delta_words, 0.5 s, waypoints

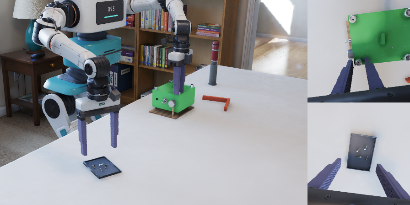R -153 552 1116, 1 100 0, -82 1 -57, 92. L 120 497 1555, 0 100 0, 51 0 86, 30. Camera 615, 1 34 94, 100 -3 0

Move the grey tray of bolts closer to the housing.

R left 2 down 26 L right 5 up 22 away 13 cw 5 open 26
